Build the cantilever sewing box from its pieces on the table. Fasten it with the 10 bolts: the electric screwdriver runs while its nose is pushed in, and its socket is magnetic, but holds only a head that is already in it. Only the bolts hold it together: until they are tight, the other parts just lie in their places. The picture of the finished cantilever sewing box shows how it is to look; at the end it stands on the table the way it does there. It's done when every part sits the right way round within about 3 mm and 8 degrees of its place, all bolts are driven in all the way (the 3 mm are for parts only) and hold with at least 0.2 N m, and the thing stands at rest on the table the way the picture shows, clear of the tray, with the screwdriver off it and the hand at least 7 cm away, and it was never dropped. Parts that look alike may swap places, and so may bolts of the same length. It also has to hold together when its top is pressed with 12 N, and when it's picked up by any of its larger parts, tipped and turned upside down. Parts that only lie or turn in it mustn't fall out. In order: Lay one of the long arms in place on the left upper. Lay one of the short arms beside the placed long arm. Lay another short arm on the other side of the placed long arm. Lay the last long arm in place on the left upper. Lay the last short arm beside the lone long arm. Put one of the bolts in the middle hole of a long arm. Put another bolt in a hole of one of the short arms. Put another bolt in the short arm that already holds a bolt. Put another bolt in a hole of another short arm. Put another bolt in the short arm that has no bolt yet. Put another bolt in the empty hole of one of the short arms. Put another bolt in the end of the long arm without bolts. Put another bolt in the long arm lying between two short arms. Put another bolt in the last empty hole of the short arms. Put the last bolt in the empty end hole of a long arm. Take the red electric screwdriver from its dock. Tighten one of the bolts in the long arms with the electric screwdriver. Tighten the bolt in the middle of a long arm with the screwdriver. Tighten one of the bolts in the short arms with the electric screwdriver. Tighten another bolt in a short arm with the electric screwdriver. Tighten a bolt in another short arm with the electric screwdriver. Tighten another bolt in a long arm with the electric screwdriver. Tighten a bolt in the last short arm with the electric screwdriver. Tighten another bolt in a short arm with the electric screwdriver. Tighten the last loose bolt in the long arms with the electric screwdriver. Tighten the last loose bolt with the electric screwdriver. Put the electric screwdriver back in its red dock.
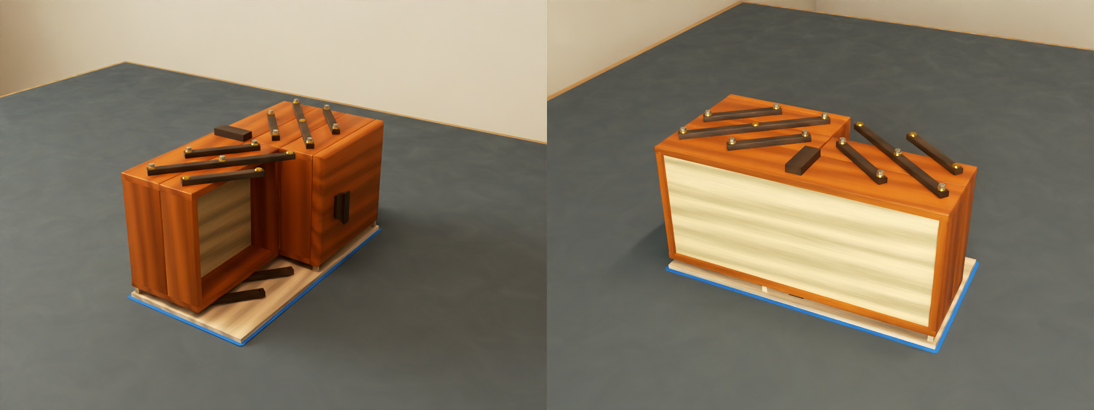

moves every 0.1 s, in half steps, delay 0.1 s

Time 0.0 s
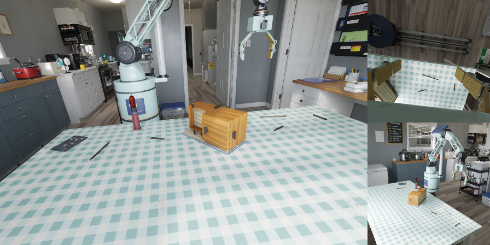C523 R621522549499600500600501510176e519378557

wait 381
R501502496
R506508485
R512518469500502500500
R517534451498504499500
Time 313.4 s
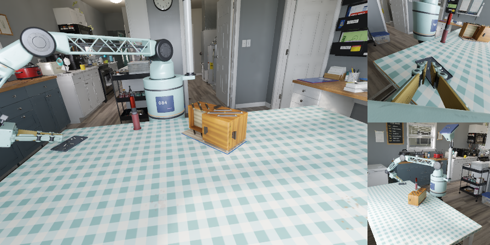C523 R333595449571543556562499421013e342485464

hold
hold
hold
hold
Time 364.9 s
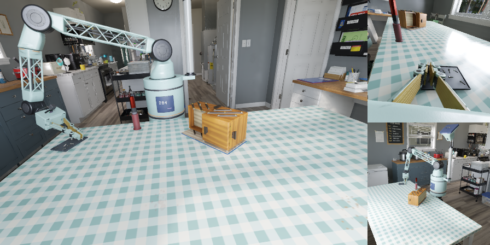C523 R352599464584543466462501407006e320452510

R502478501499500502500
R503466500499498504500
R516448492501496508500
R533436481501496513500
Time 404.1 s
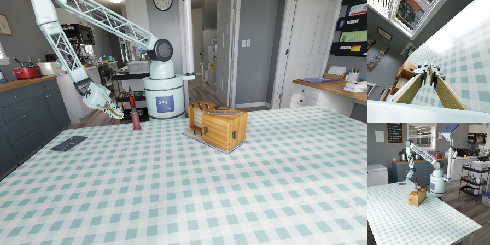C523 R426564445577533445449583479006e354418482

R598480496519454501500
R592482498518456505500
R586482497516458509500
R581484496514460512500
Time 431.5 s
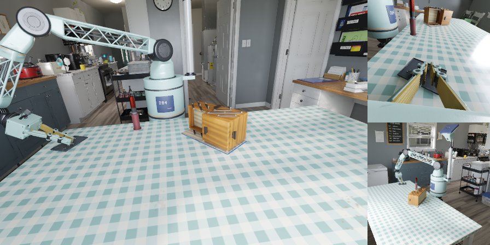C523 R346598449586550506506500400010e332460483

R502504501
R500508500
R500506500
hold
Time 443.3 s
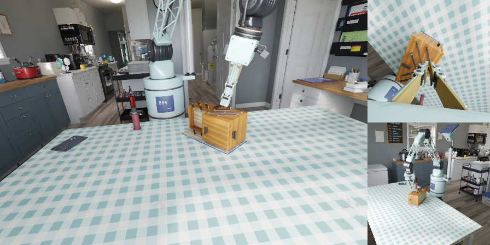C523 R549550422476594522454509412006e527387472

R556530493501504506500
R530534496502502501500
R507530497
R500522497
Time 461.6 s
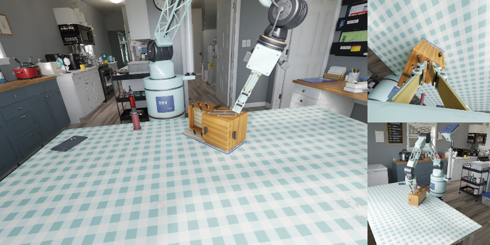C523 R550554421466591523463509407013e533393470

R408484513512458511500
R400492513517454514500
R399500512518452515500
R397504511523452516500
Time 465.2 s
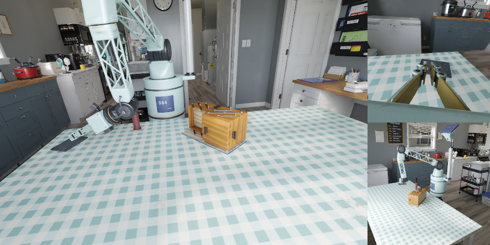C523 R359592442410543512514503599010e433438423

R488530499504494498500
R498514499
R500506500500498500500
hold
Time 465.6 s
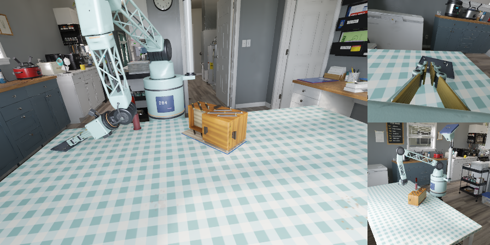C523 R358596442410543510511500599010e431443422

hold
hold
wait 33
R497500500
R493502500
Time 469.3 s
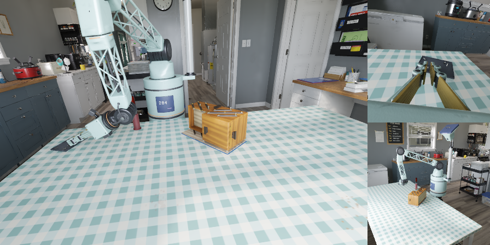C523 R357596442410543510511501599010e431443422

R488504499
R484504498
R483506500
R484508501
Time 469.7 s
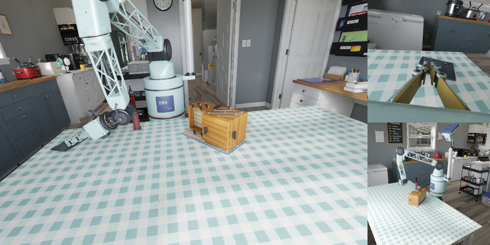C523 R354597442410543510512500599010e428444422

R489506502
R492502501
R496504499
R500508500
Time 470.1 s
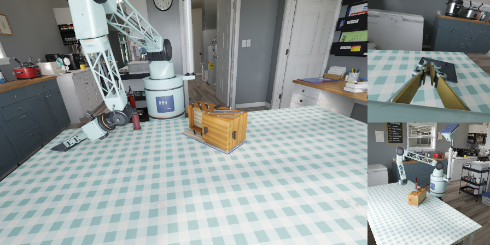C523 R352598443410543510511501599010e426445422

hold
hold
hold
R500502500500500497495
R500502500500500497495
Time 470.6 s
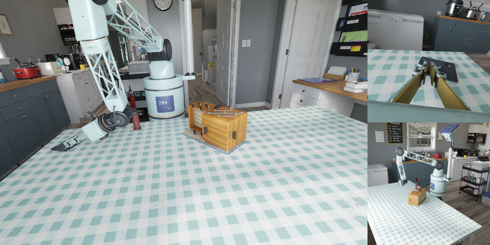C523 R352599443410543510511501599009e425445422

R500504500500500500495
hold
hold
hold
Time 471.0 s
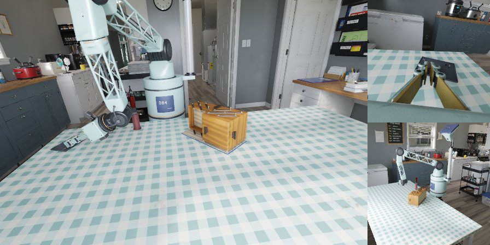C523 R353599443410542510511501599006e426446422

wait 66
R500500500
R500494500
R501482498498502499500
R506470499
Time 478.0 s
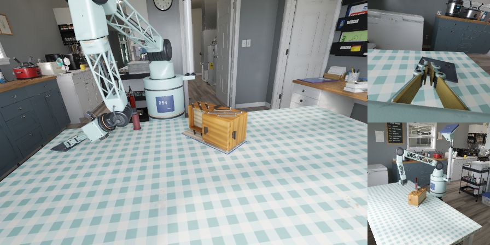C523 R353598443410543510512501599006e426443423

R520458499493506495500
R542448500487512494500
R565444502483518493500
R582450502481522492500
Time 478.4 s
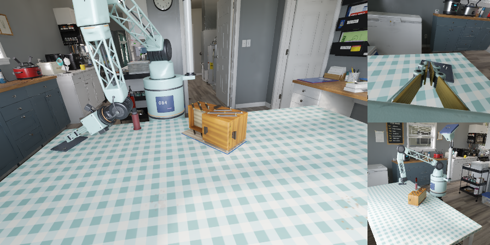C523 R359588443412546512517508598006e434429427

R593454504480526491500
R597458505478526489500
R599464501478526489500
R599466501478526489500
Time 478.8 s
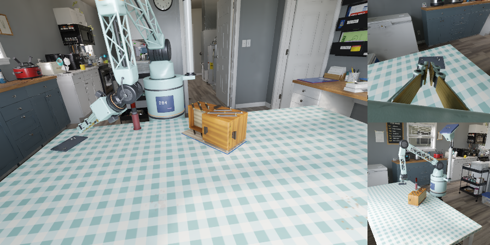C523 R380578443418554517534522591006e452412434

R599468501478526489500
R601470503478526487500
R601472503478526487500
R603472504479526488500
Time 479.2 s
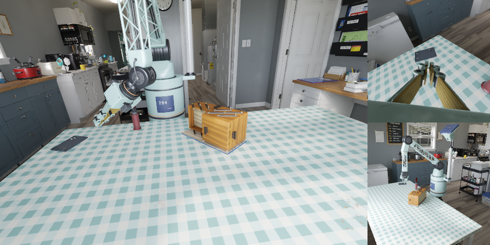C523 R404570444426565520553537577006e466399443

R604474502479526488500
R605474503479526488500
R605474503478526487500
R604476502479526485500
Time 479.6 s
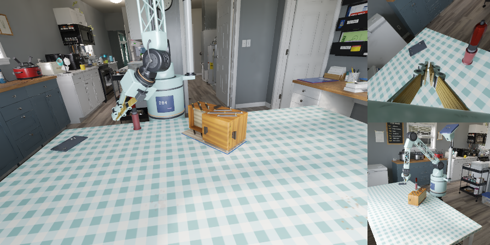C523 R425565444433572520565544562006e479387454

R604476502479526485500
R604478502478526487500
R604478505479526488500
R603480504480526486500
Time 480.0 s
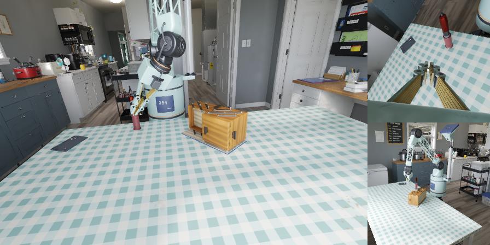C523 R447559445442580517578548540006e490378466

R604482502479526485500
R605482500479526485500
R606482499479524485500
R605482500478524487500
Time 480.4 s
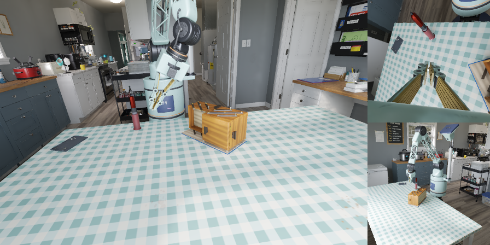C523 R470555445451586512587547517006e498371477

R606484502478524487500
R608486500479524485500
R608486500479524485500
R605486503479524485500
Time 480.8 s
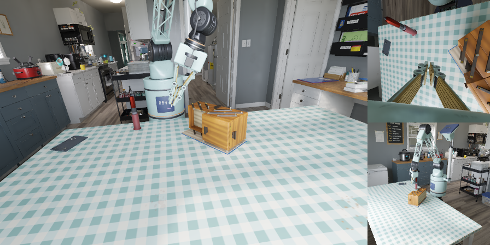C523 R494551445459591503591541494006e507366488

R606490502479524485500
R606494502478524487500
R606500502478524487500
R606506502478522487500
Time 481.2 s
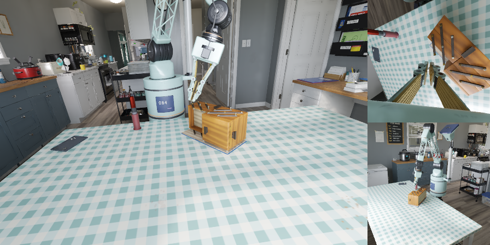C523 R517549446465593493590532471006e517365497

R598514500480520486500
R585524501484516488500
R559532500490510490500
R530536499495506494500
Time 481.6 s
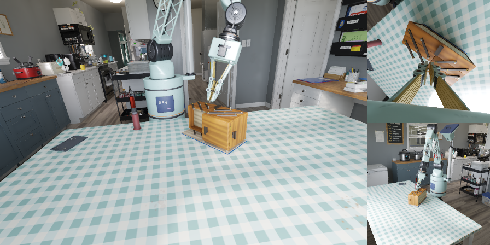C523 R536553446469594484587521455006e528368499

R508528499
R502520501
R499510502
hold
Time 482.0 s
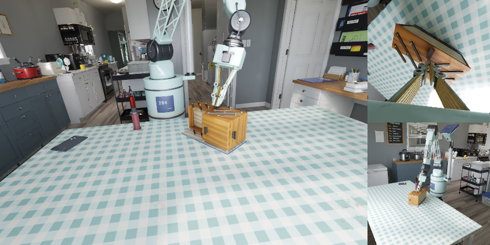C523 R539558447470594483586519453006e531371497

hold
hold
hold
hold
hold
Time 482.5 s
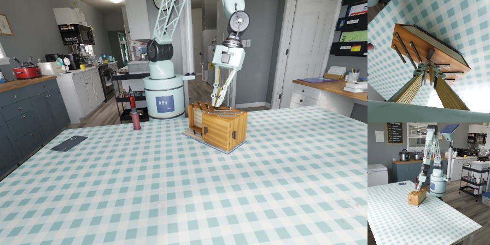C523 R539558446471594483586518453006e530371497

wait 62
R499502502502500501500
hold
hold
hold
hold
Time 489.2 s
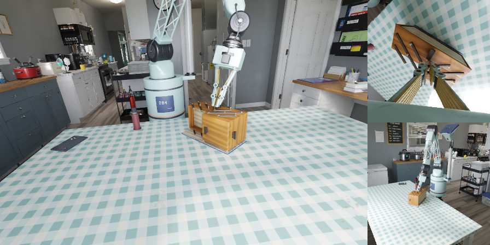C523 R538559447471594484586519453006e531371497

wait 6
R500500500502500497500
hold
hold
hold
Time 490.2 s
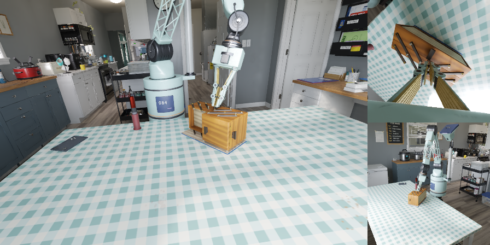C523 R538559447472595485587518454006e529371496

hold
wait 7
R500506500
R500512500
R500510500
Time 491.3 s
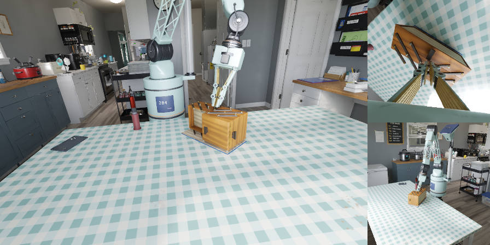C523 R538560447472595485587518454006e530372495

hold
hold
hold
hold
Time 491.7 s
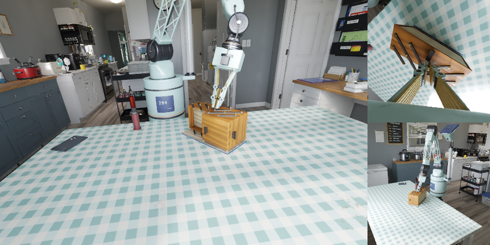C523 R538560447472595485587518454006e530372495

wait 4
R500502500
hold
hold
hold
R500500500500500500507
hold
hold
hold
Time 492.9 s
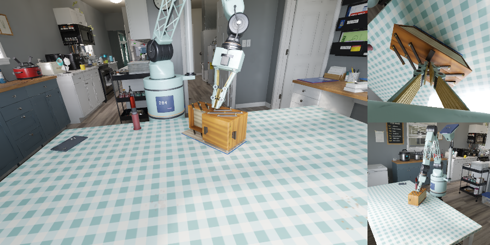C523 R538561447472595485587518454006e531372495

hold
hold
hold
hold
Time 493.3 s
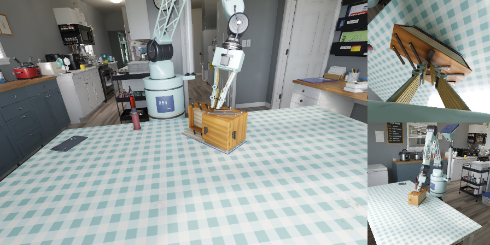C523 R538561447472595485587518454013e531372495

hold
hold
hold
hold
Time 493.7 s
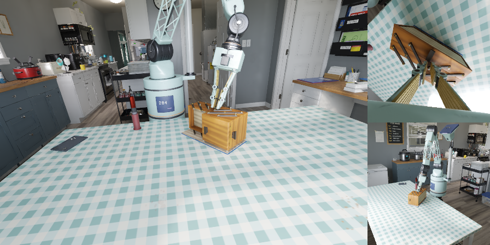C523 R538561447472595485587518454013e531372495

hold
hold
hold
hold
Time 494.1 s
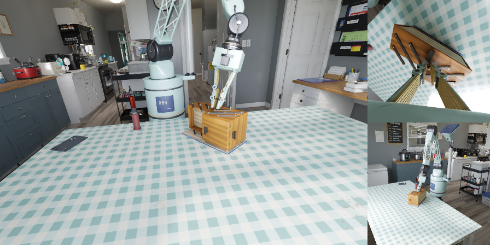C523 R538561447472595485587518454013e531372495

hold
hold
hold
hold
